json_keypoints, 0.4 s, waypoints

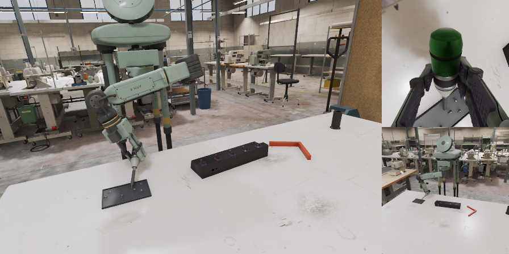R 601 -124 61, 6 39 -92, 49 79 37, 37. Base. Camera 1355 -198 429, -87 35 -34, 39 92 -6
{"arm": {"points": [593.5, -171.0, 171.1, 587.0, -146.7, 50.4, 614.6, -101.8, 71.2]}, "base": [0.0, 0.0, 0.000]}

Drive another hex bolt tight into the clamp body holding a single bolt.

{"arm": {"points": [609.9, -179.4, 172.3, 607.2, -148.5, 54.6, 626.9, -116.6, 69.4]}, "base": [0.1, 0.0, 0.000]}
